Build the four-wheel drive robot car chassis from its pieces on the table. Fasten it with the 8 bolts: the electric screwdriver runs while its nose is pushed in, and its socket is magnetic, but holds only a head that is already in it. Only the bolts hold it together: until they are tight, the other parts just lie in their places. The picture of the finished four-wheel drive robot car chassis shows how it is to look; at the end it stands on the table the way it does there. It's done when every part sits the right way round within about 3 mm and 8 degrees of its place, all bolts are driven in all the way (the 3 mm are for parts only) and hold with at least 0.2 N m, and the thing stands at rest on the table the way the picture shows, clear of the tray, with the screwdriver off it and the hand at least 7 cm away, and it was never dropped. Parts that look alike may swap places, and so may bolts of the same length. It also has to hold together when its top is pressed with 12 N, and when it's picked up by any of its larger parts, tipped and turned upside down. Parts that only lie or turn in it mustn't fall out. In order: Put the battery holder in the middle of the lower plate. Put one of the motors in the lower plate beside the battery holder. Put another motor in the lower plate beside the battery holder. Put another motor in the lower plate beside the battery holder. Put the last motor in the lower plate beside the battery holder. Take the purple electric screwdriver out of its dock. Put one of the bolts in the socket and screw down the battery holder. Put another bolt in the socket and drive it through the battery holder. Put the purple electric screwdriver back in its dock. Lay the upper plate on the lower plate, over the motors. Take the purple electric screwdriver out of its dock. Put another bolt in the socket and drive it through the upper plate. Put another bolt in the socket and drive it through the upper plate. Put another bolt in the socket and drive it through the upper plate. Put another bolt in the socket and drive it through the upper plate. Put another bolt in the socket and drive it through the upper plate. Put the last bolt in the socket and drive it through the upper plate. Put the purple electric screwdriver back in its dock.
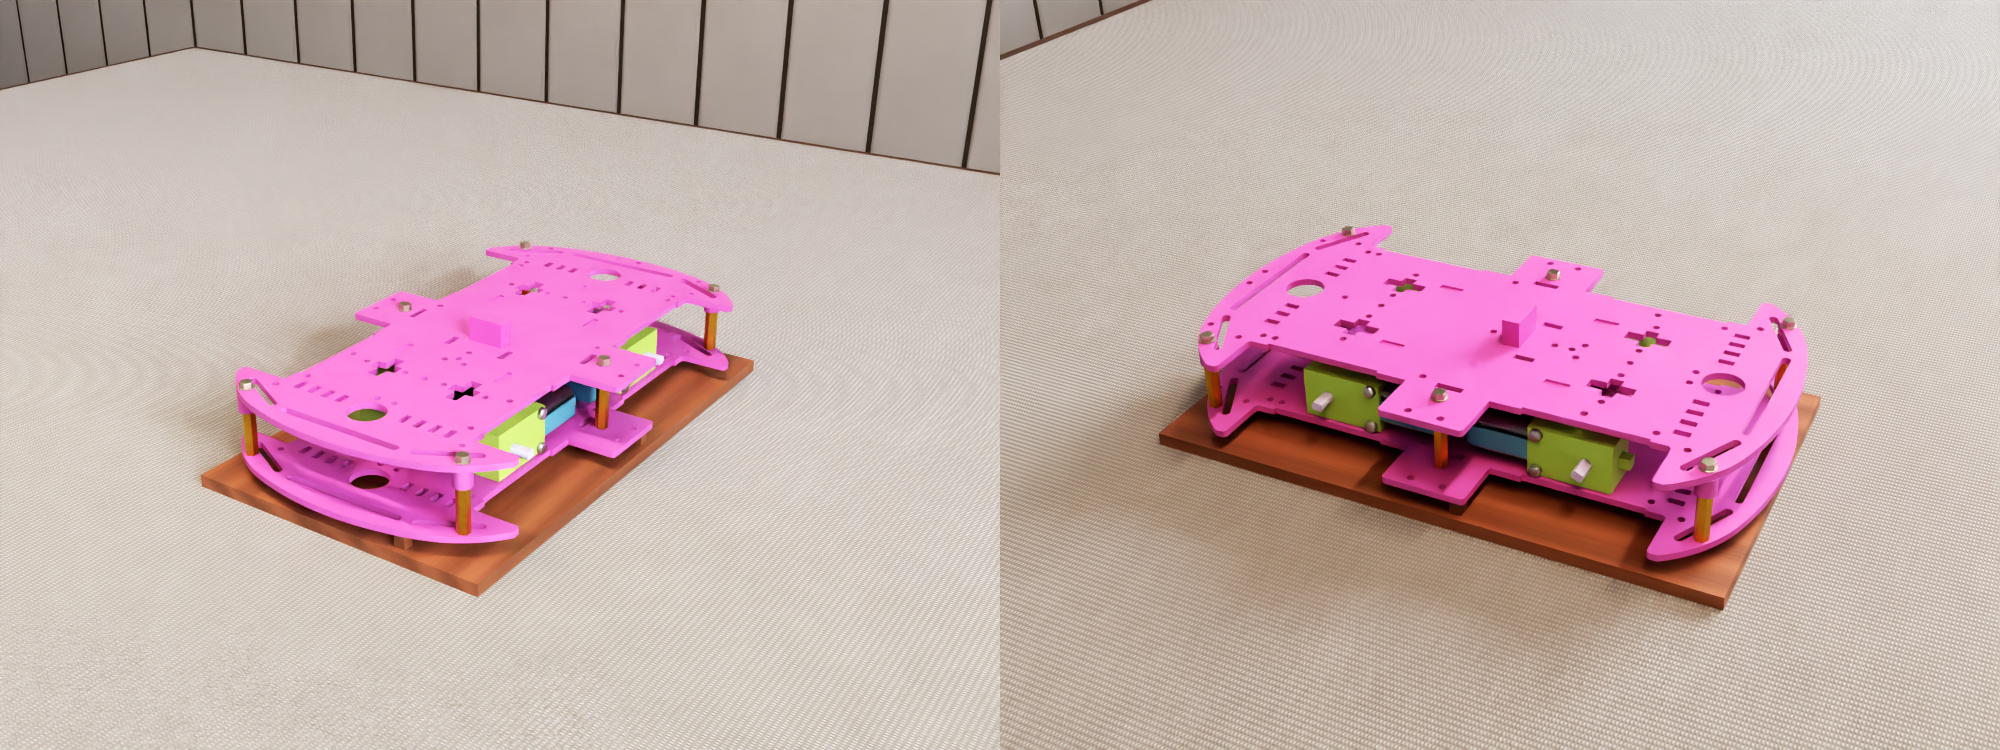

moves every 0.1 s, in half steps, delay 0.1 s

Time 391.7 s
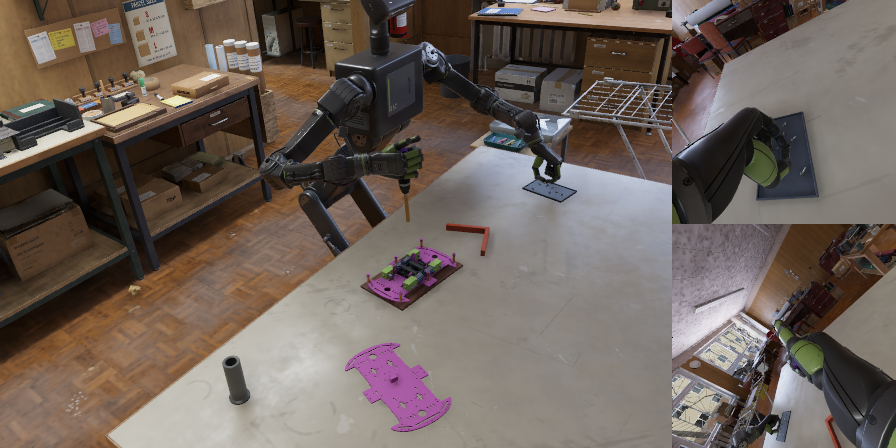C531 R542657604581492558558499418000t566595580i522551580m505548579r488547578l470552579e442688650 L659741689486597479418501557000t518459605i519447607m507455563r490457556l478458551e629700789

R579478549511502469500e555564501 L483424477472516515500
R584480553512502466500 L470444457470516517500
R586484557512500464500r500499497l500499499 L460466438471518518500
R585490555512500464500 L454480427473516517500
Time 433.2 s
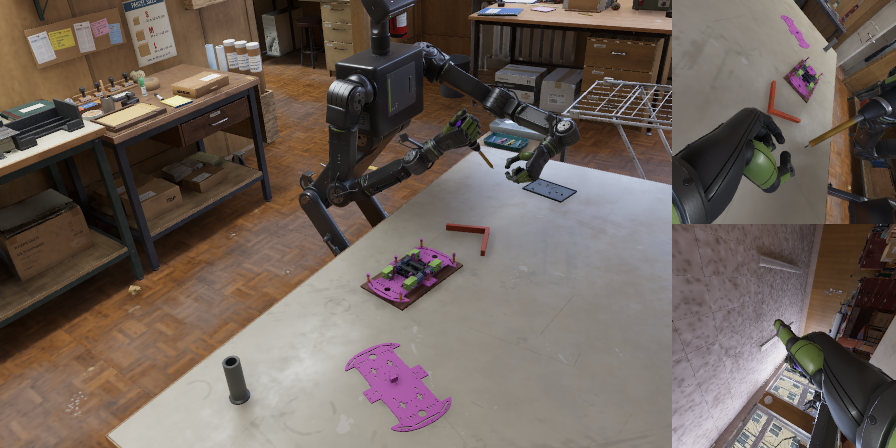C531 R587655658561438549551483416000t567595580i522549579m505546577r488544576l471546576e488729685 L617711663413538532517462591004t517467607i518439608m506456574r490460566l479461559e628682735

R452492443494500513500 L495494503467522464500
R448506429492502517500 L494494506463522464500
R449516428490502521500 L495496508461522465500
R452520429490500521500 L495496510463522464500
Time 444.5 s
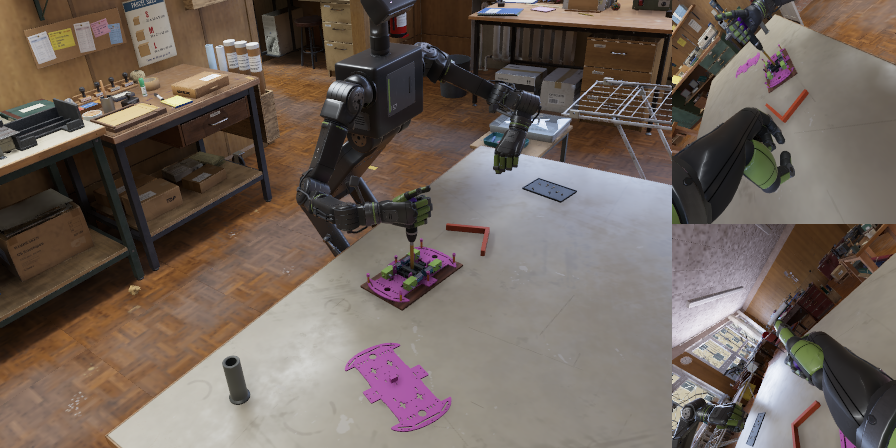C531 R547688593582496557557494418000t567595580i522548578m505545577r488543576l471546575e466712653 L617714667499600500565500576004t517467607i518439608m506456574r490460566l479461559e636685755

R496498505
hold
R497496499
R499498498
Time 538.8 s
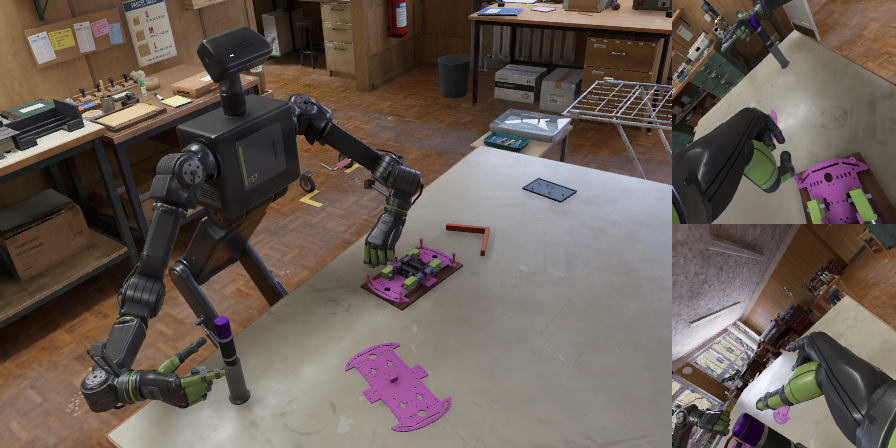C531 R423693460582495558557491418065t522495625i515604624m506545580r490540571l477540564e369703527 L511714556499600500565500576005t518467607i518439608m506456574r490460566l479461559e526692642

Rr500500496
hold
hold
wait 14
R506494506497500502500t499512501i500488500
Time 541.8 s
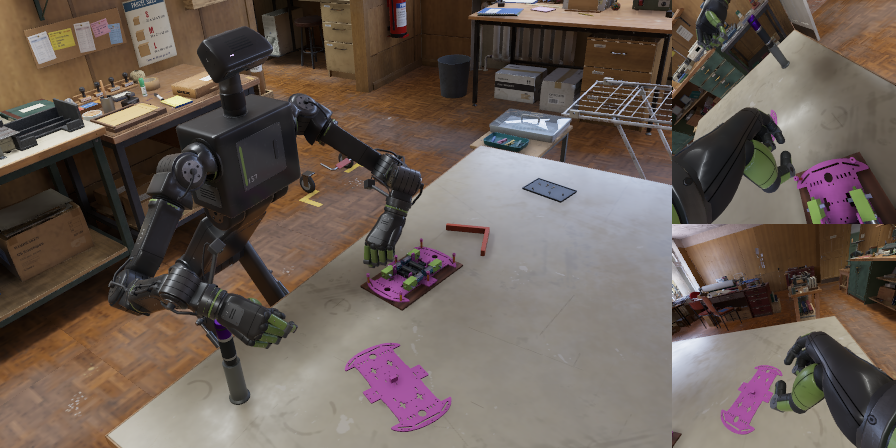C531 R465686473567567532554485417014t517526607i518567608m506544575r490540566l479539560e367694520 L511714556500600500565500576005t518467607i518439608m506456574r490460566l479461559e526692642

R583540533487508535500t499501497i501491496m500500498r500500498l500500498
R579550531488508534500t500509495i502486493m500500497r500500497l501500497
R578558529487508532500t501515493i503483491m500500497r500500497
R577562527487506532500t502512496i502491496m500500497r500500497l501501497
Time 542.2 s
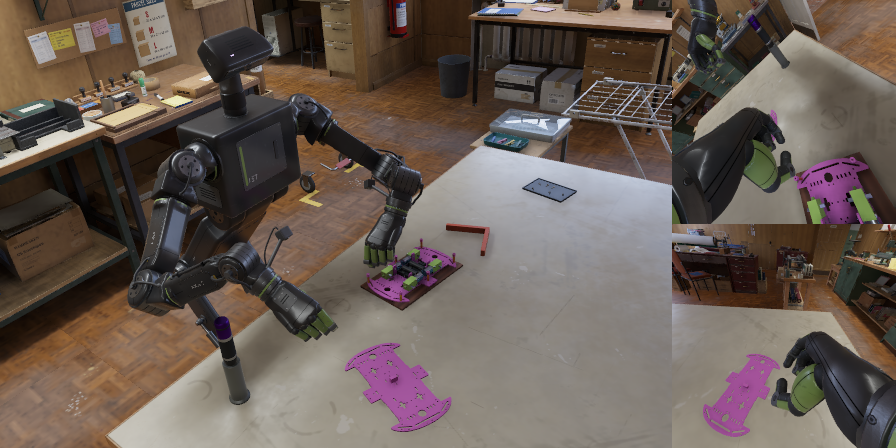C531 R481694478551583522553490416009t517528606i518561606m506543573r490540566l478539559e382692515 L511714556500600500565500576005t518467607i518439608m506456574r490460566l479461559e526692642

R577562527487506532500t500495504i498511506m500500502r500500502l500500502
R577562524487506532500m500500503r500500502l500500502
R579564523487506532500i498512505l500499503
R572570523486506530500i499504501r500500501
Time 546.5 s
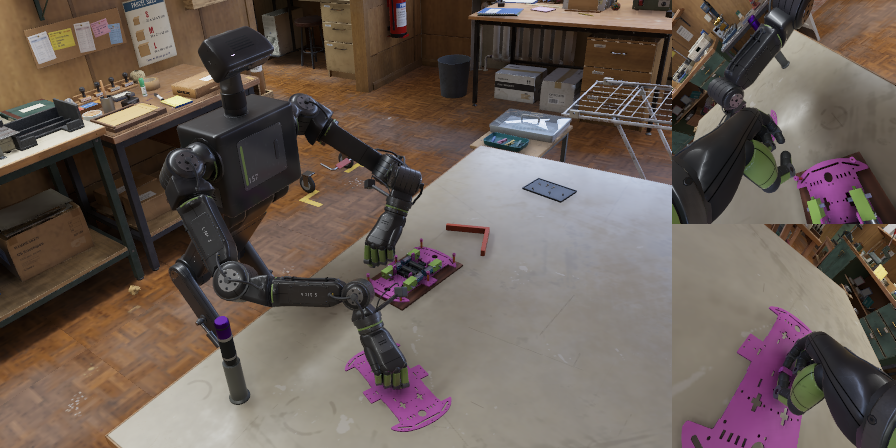C531 R511748487500600500547500411000t518536605i519558605m506543570r490540563l479539556e424698528 L511714556499600500565500576005t518467607i518439608m506456574r490460566l479461559e526692642

Rt500504499m500500497r500500497l500500498
R500500500t500504499i500498500m500500497l500500498
Ri500497500m500500497r500501497l500500498
Rt500505499m500500497l500501498
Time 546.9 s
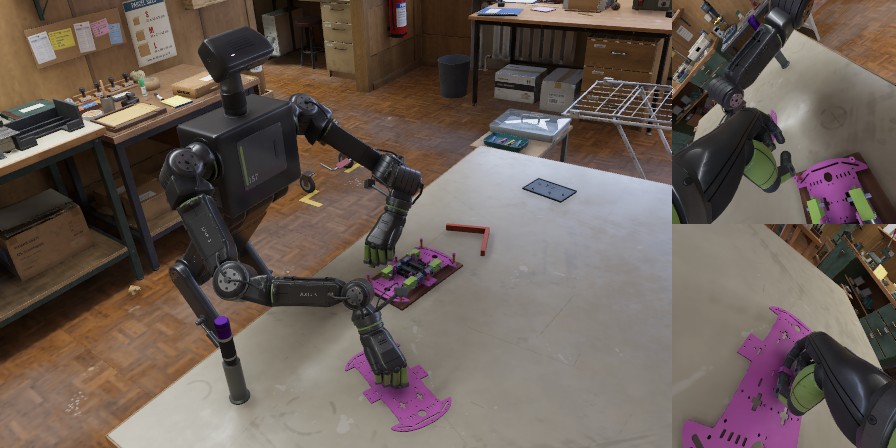C531 R511748487500600500546500411000t518537605i519557605m506544567r490540559l479540554e425698528 L511714556499600500565500576005t518467607i518439608m506456574r490460566l479461559e526692642

Rr500501498
Rt501505498m500501498r500501498
Rl500501499
Rr499501499
Rr499502499
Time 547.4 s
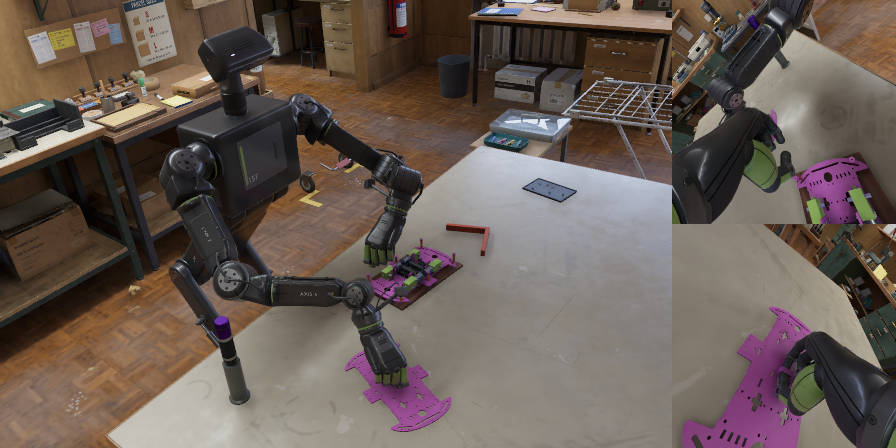C531 R512748487500600499546499411000t518537605i519556606m506544563r490541556l478541551e425698528 L511714556499600500565500576005t518467607i518439608m506456574r490460566l479461559e526692642

Rm500501500e516534544
hold
Rt501506497i501496498
R495494503t500505498
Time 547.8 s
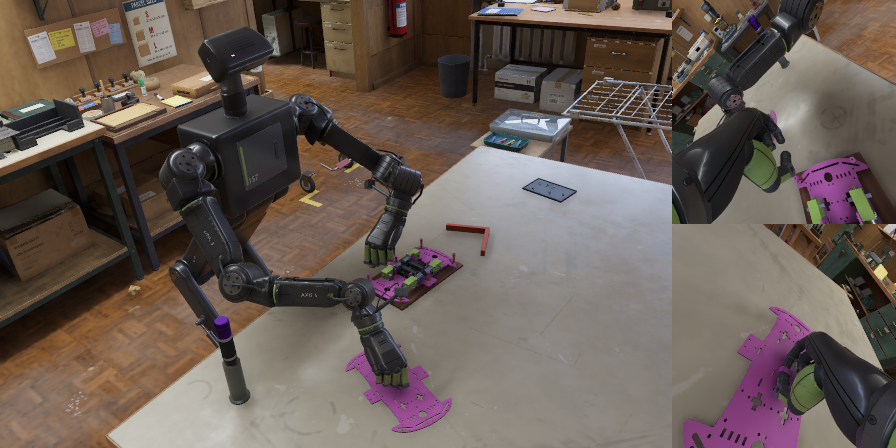C531 R512748486501600500547500411000t518538605i519557606m506545563r489543555l478542551e426703533 L511715556499600500565500576005t518467607i518439608m506456574r490460566l479461559e526692642

R493486504
R495478503t500505498
R498476501
R498484501
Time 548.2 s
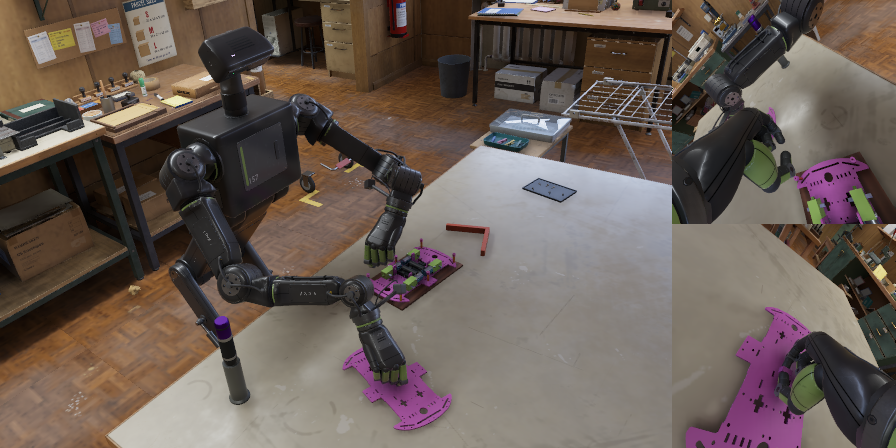C531 R511746487500600500546500411000t518538606i519557607m506545563r489543555l478542551e426703533 L511714556499600500565500576005t518467607i518439608m506456574r490460566l479461559e526692642

R498492501i501495498
hold
hold
Rt501506497
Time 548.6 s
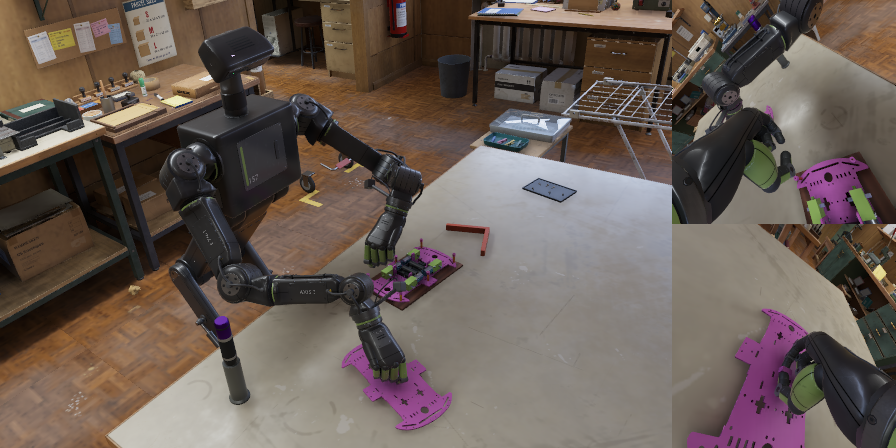C531 R511744487500600500546500411000t518538606i519557607m506545563r489543555l478542551e426703533 L511714556499600500565500576005t518467607i518439608m506456574r490460566l479461559e526692642

Ri500495497
hold
hold
Ri501494497
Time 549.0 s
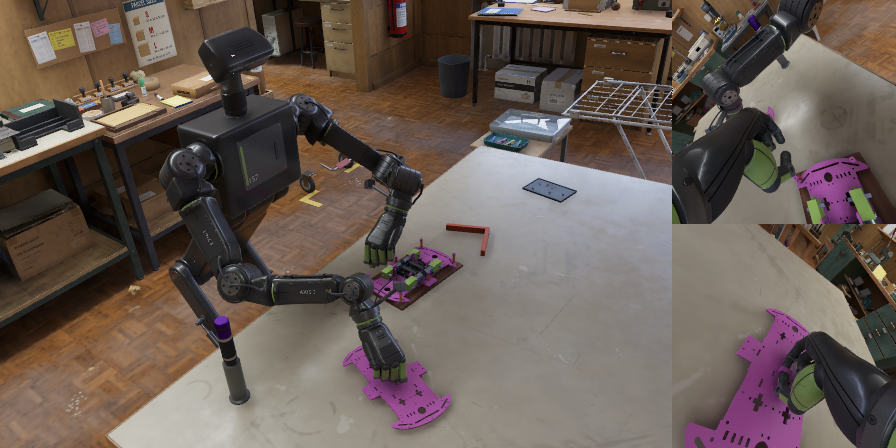C531 R511744487500600500546500411000t518538606i519557607m506545563r489543555l478542551e426703533 L511714556499600500565500576005t518467607i518439608m506456574r490460566l479461559e526692642

hold
hold
hold
hold
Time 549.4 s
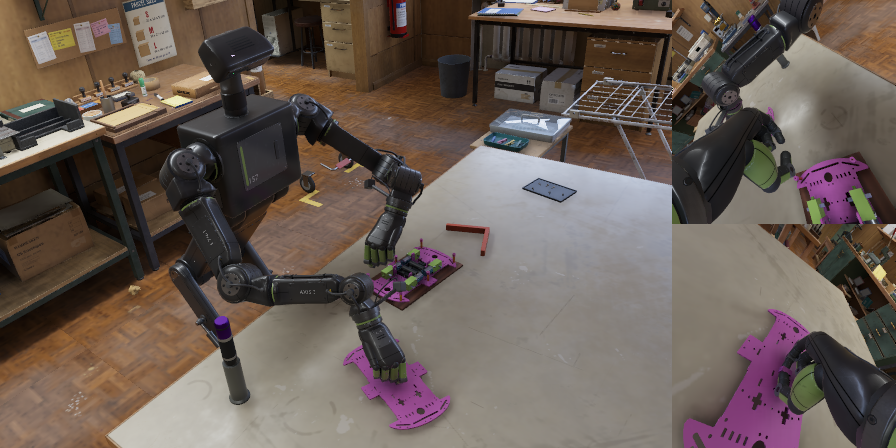C531 R511744487500600500546500411000t518538606i519557608m506545563r489543555l478542551e426703533 L511714556499600500565500576005t518467607i518439608m506456574r490460566l479461559e526692642

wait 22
R499490503500498500500 L502498506500498500500
R499482503500494500500 L507496515500494500500
R498466501500490500500 L517496530500488500500
R498450501500484500500 L528494548500482500500
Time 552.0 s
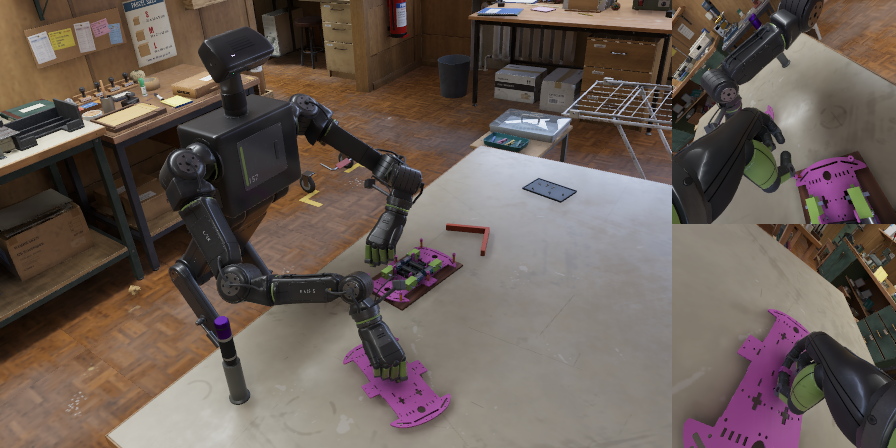C531 R511743487500600500548500412000t518538606i519557608m506545563r489543555l478542551e425702532 L511714557499600500564500577005t518467607i518439608m506456574r490460566l479461559e526693644

R501434502501476497500 L539494565500474500500
R501420502501470497500 L546494580500468500500
R504420510501466497500 L549494588500464500500
R508430523501464497500 L550494589500464500500
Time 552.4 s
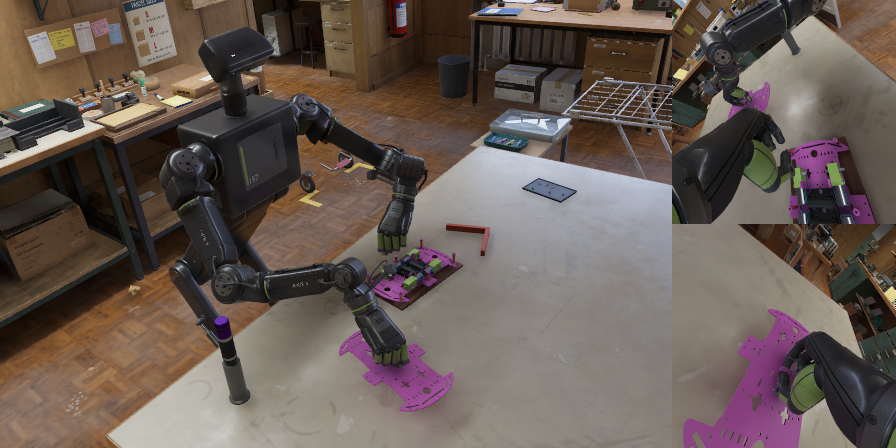C531 R511730487501600500562499422000t518538606i519556608m506545563r489543555l478542551e423699528 L520713570499600500547500588005t518467607i518439608m506456574r490460566l479461559e528694659

R509450544500464500500 L548494586502464499500
R509468563500466500500 L548494586502464499500
R512484578501466497500 L550494587500464500500
R517492586501464497500 L552496585500464500500
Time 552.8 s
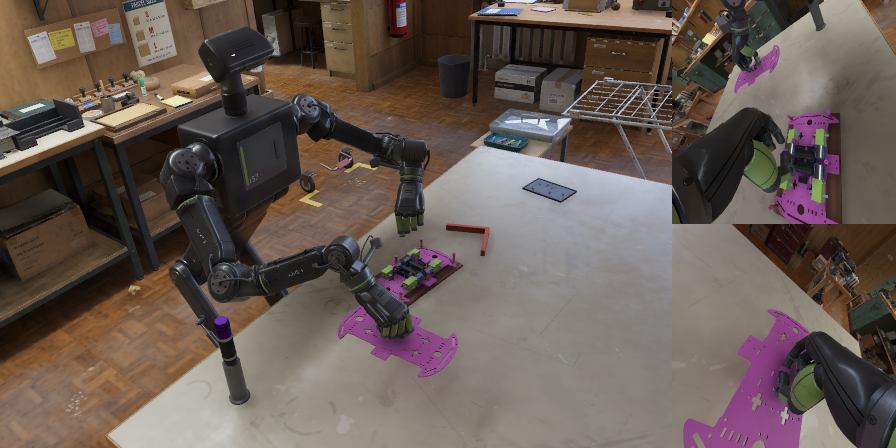C531 R513719494502600500579499439000t518538606i519556608m506545563r489543555l478542551e422697526 L530713587500600500524500597005t518467607i518439608m506456574r490460566l479461559e528692682

R521496589501464497500 L553494587501464502500
R523498588501466497500 L553492587501464502500
R522498590502466499500 L552492590502464499500
R519496590502466499500 L550494589502466499500
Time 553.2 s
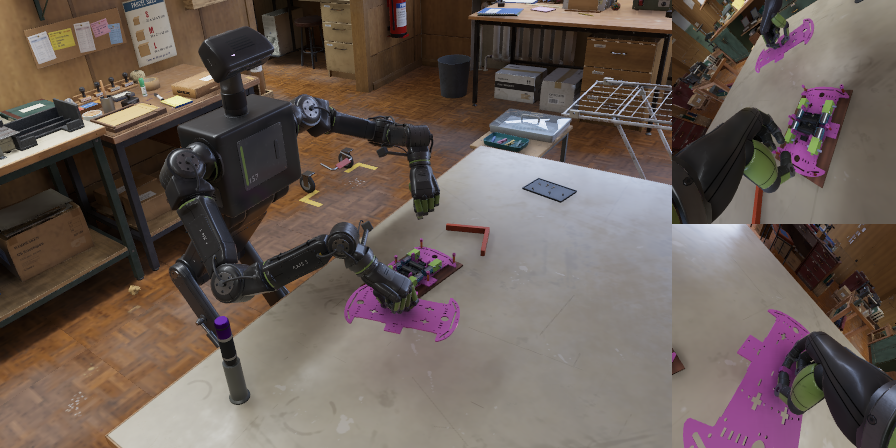C531 R518718515504600501594497465000t518538606i519556608m506545563r489543555l478542551e424700529 L544711609499600500493500600005t518467607i518439608m506456574r490460566l479461559e524684702

R516496589501464497500e515502512 L551492588502464499500
R514496589501466497500 L551492584500464500500
R511494581501470497500 L543492572500470500500
R512496571502472499500e515492505 L531494549502480499500e493358523
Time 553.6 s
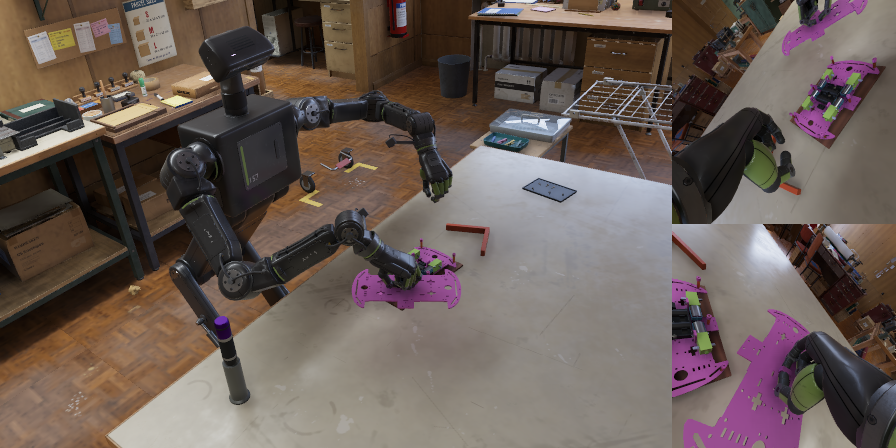C531 R523717535504600502600496491000t518538606i519556608m506545563r489543555l478542551e427701532 L556710628499600500466500594005t518467607i518439608m506456574r490460566l479461559e518666720

R512500564502474499500e514484496 L522496538502484499500e498364504
R515500564502474499500 L520494535500484500500
R515500576501468497500 L512494526500488500500
R515496587501466497500 L505498516500494500500
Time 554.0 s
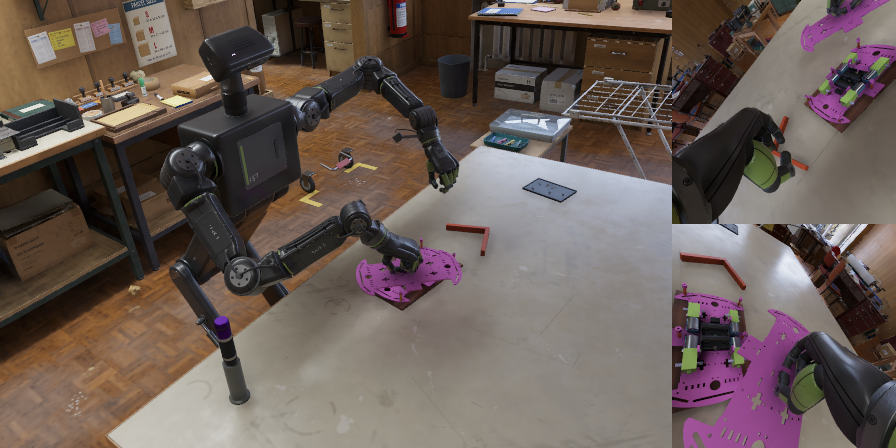C531 R526718551504600503599495512000t518538606i519556608m506545563r489543555l478542551e431699533 L562710638500600500453500588005t518467607i518439608m506456574r490460566l479461559e516640723

R514494593501466497500t500506497
R516494592501464497500
R519498590501464497500 L494498499502500499500
R515512571501468497500t501506497
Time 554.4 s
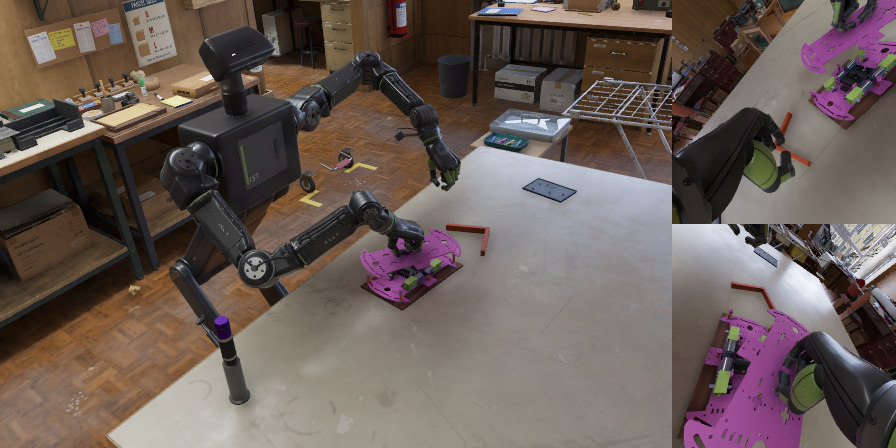C531 R530717571505600504592494538000t518538606i519556608m506545563r489543555l478542551e438698539 L563710640500600500451500587005t518467607i518439608m506456574r490460566l479461559e516637723

R506528546501470497500i501494496
R498538520502478499500 L497496499
R496540505502486499500
R496540500
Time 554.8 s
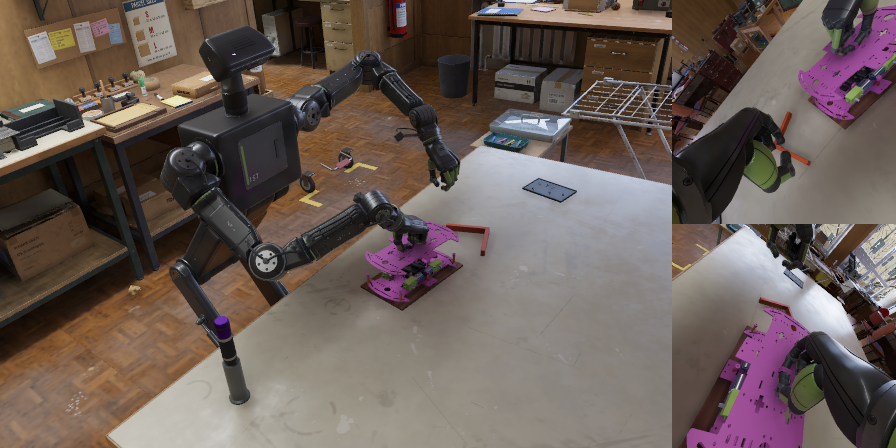C531 R533723582505600506582493557000t517538606i519556607m506545563r489543555l478542551e442698544 L563710640500600501450499587005t518467607i518439608m506456574r490460566l479461559e516637723

R499536498
R499530498
R498522501
R497512502
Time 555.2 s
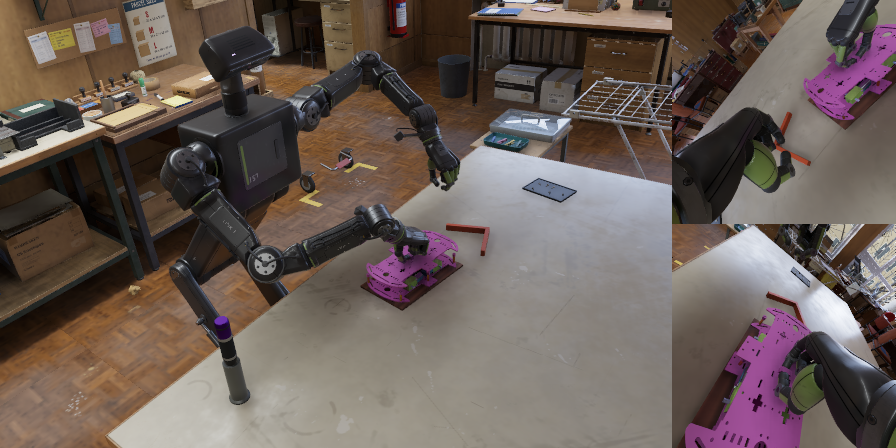C531 R533732582505600506580492560000t518538606i519556607m506545563r489543555l478542551e441701546 L563710640500600501450499587005t518467607i518439608m506456574r490460566l479461559e516637723

hold
R497498499
hold
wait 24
R497498499498496501500
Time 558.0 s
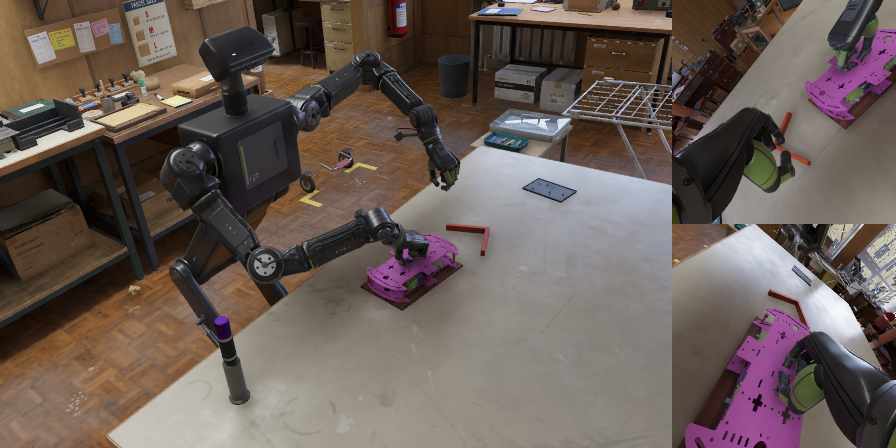C531 R533734582505600506580492559000t518538606i519556607m506545563r489543555l478542551e440702546 L563710640500600501450499587005t518467607i518439608m506456574r490460566l479461559e516637723

R494502499495490508500
R494504499495488510500
R496502500497492507500
R497500499499496503500
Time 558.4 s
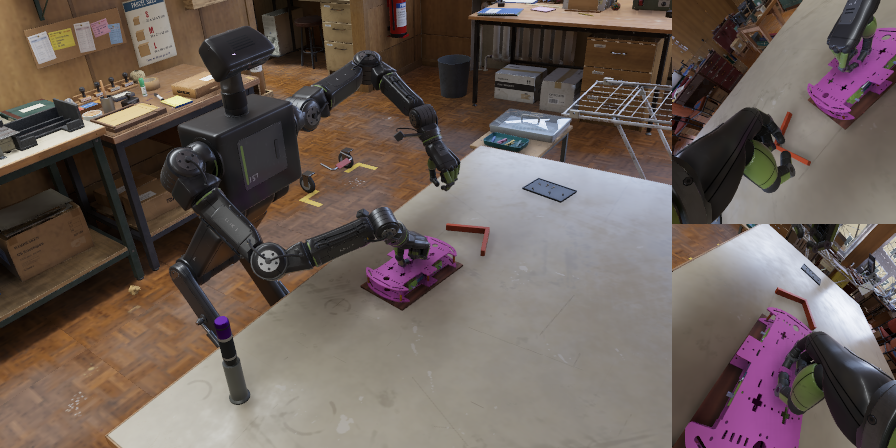C531 R532735582499600504576498565000t518538606i519556607m506545563r489543555l478542551e443699547 L563710640500600501450499587005t518467607i518439608m506456574r490460566l479461559e516637723

R499498498500494500500
R500496500500492500500
R499496498
R496498498500502500500
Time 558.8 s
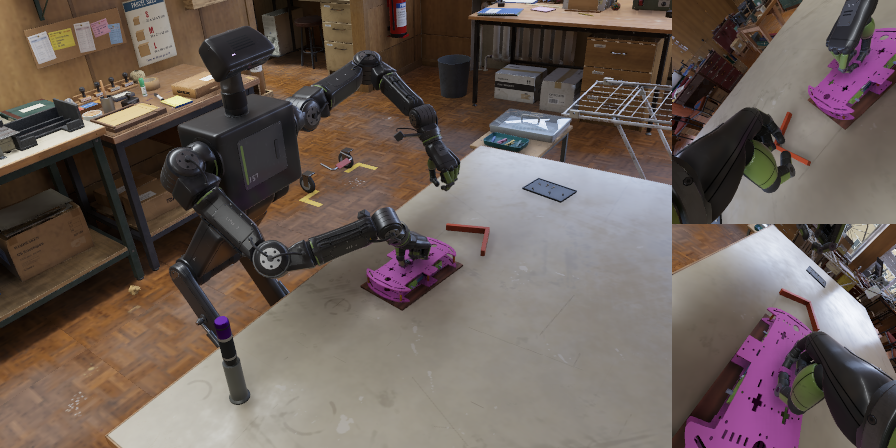C531 R532735582498600503573499568000t518538606i519556607m506545563r489543555l478542551e444698547 L563710640500600501450499587005t518467607i518439608m506456574r490460566l479461559e516637723

R495498496499508498500
R494498499499510498500
R498498501500510500500
R499498503
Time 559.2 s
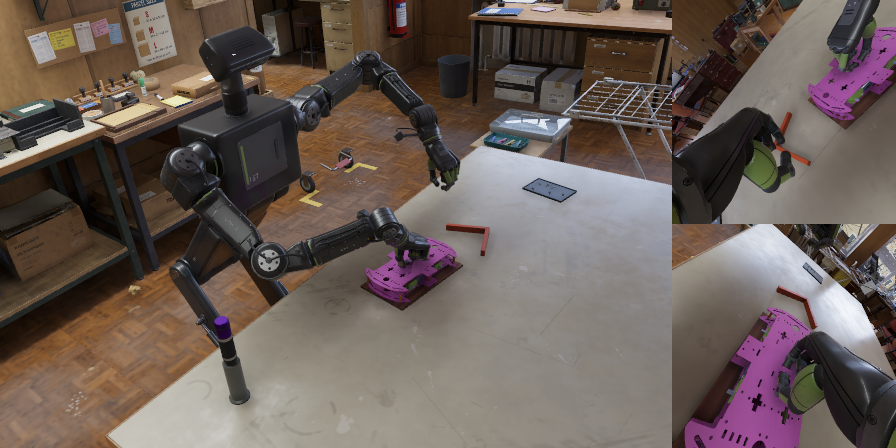C531 R532735581499600503577499564000t518538606i519556607m506545563r489543555l478542551e443699547 L563710640500600501450499587005t518467607i518439608m506456574r490460566l479461559e516637723

R499498503
R497498502500498500500
R496496500500492500500
R494496499500490500500
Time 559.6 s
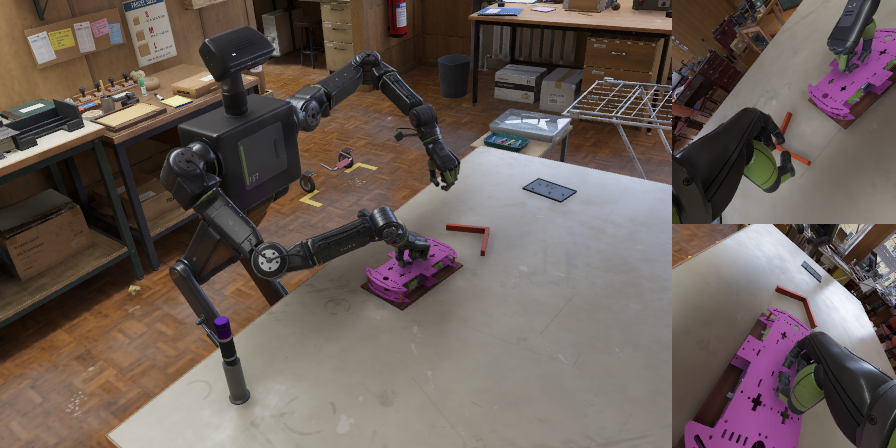C531 R532735582499600503577499564000t518538606i519556607m506545563r489543555l478542551e443699547 L563710640500600501450499587005t518467607i518439608m506456574r490460566l479461559e516637723

R496498500502492499500
R497498502502494499500
R498496504500500500500
R499496503500506500500
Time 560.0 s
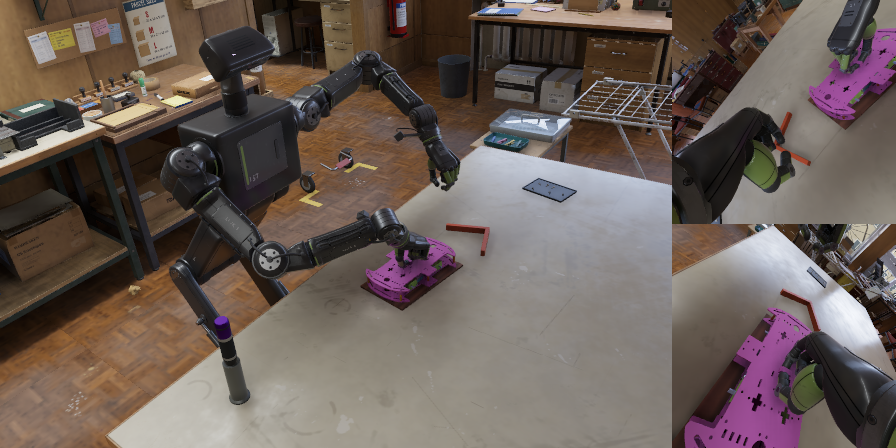C531 R532735582499600504573499568000t518538606i519556607m506545563r489543555l478542551e444699547 L563710640500600501450499587005t518467607i518439608m506456574r490460566l479461559e516637723

R498498501499510498500
R494498499499510498500
R493498497500508500500
hold
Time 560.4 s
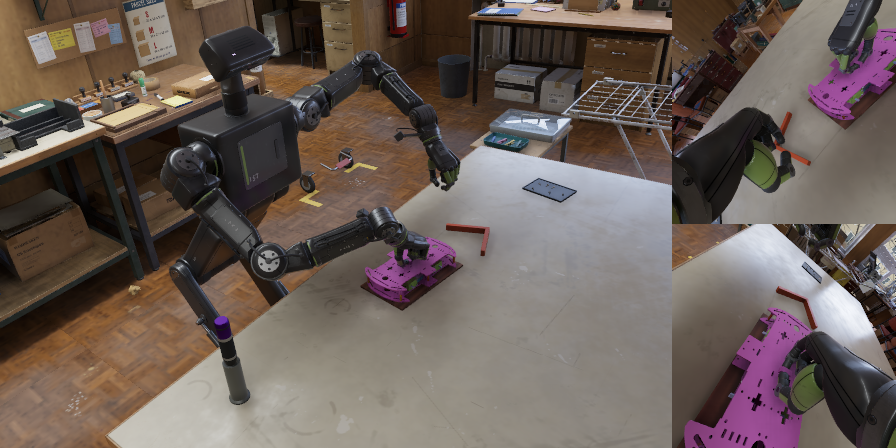C531 R532735583499600503577499563000t518538606i519556607m506545563r489543555l478542551e443700547 L563710640500600501450499587005t518467607i518439608m506456574r490460566l479461559e516637723

R499498498500496500500
R499498498500492500500t501506497
R500496500
R500496500500498500500
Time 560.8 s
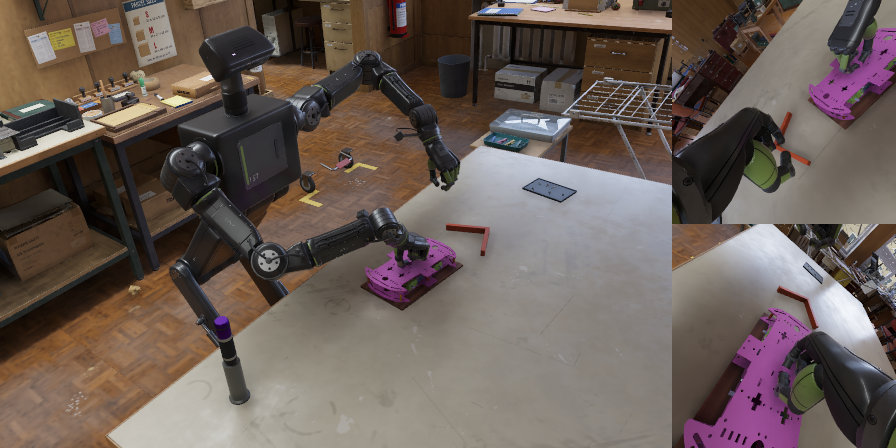C531 R532736582499600503576499565000t518538606i519556607m506545563r489543555l478542551e443699547 L563710640500600501450499587005t518467607i518439608m506456574r490460566l479461559e516637723

hold
R497498499
hold
hold
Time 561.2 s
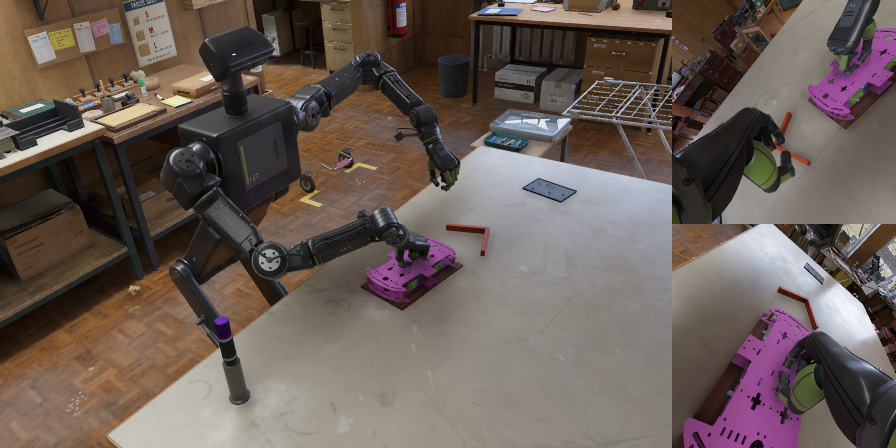C531 R532736582499600503576499565000t518538606i519556607m506545563r489543555l478542551e444699547 L563710640500600501450499587005t518467607i518439608m506456574r490460566l479461559e516637723

Re501514521
hold
hold
hold
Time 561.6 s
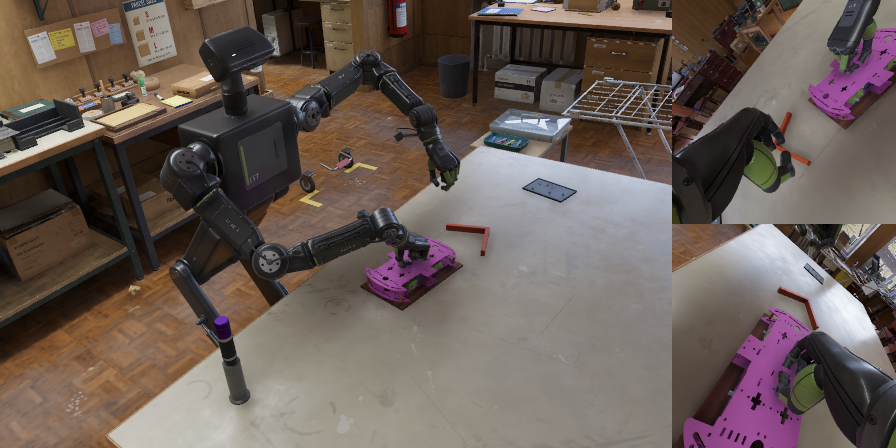C531 R532736582499600503576499565000t518538606i519556607m506545563r489543555l478542551e443701549 L563710640500600501450499587005t518467607i518439608m506456574r490460566l479461559e516637723

hold
hold
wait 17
R497496499500498500500
R500496500500492500500
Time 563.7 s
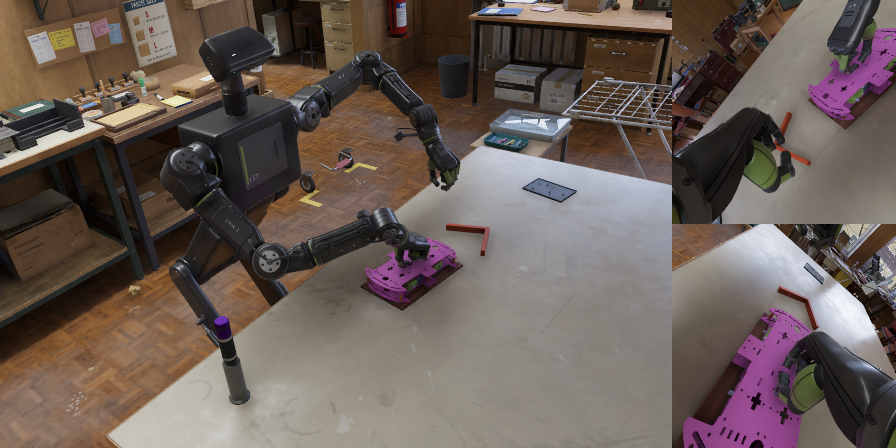C531 R532736582499600503576499565000t518538606i519556607m506545563r489543555l478542551e443701549 L563710640500600501450499587005t518467607i518439608m506456574r490460566l479461559e516637723

R501498502502488499500
R500498504502492499500
hold
R494498502500504500500
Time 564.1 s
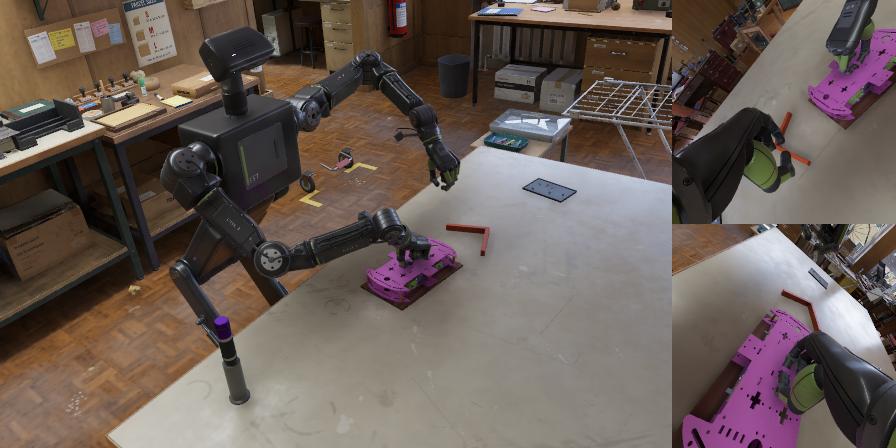C531 R533736582499600504572499569000t518538606i519556607m506545563r489543555l478542551e445700550 L563710640500600501450499587005t518467607i518439608m506456574r490460566l479461559e516637723

R493498500500508500500
R494498499
R497498499499498498500
R500498500500494500500
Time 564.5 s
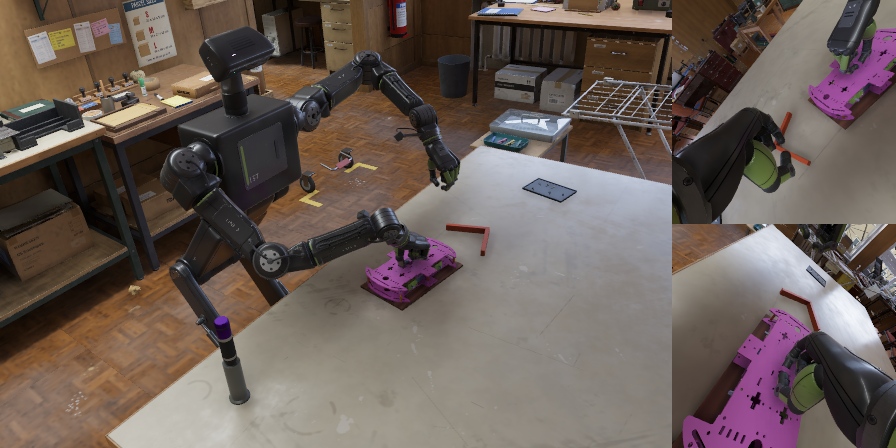C531 R532736583499600504574499567000t518538606i519556607m506545563r489543555l478542551e444701550 L563710640500600501450499587005t518467607i518439608m506456574r490460566l479461559e516637723

R501498502500490500500
R500496500500490500500
R499498498500494500500
R498498497
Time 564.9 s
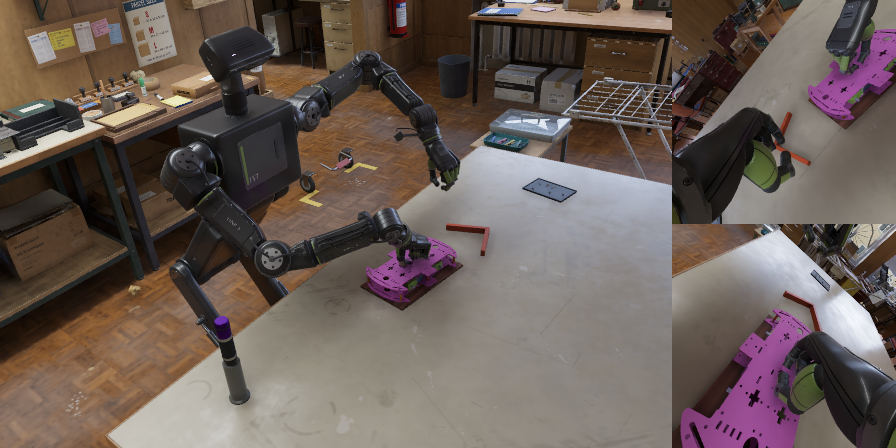C531 R532736583498600503570499572000t519538606i519556607m506545563r489543555l478542551e445699550 L563710640500600501450499587005t518467607i518439608m506456574r490460566l479461559e516637723

R497496495500504500500
R498498497500508500500
R499498498500510500500
R498498501500508500500
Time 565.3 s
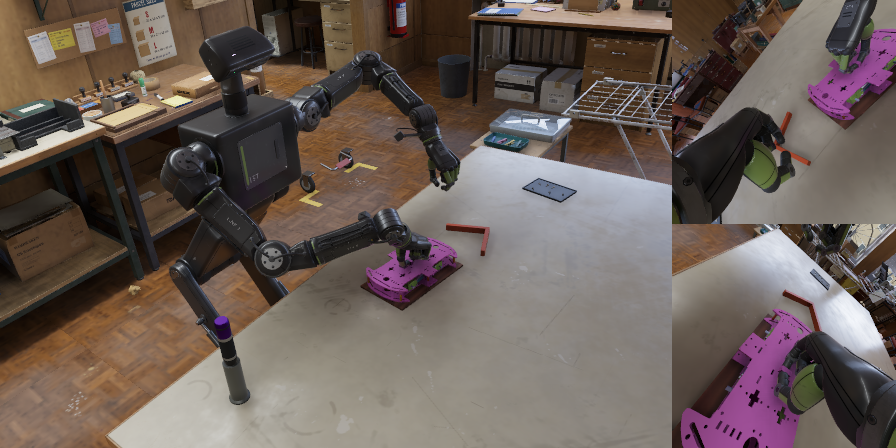C531 R533736582498600503571499570000t519538606i519556607m506545563r489543555l478542551e445699550 L563710640500600501450499587005t518467607i518439608m506456574r490460566l479461559e516637723

R498498501499506498500
R498498501499500498500
R497498499502494499500
R496498498502490499500
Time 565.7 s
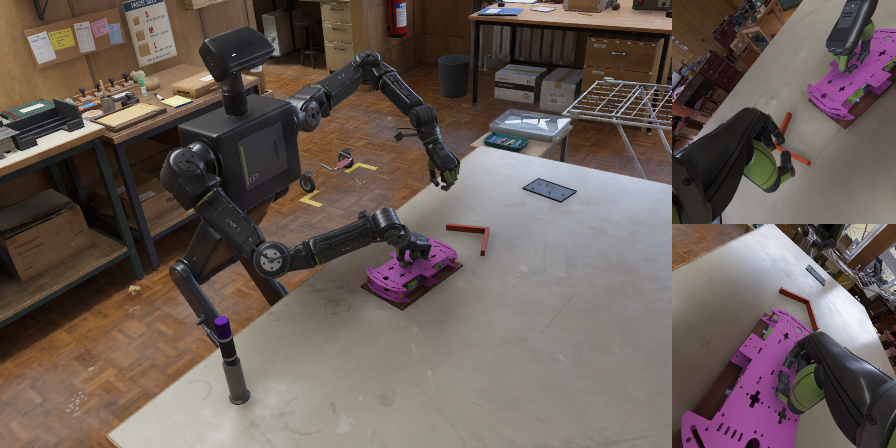C531 R533736582499600503574499567000t518538606i519556607m506545563r489543555l478542551e444700550 L563710640500600501450499587005t518467607i518439608m506456574r490460566l479461559e516637723

R496496498500490500500
R497496499500492500500i501494497
R498498501
R497498502500504500500
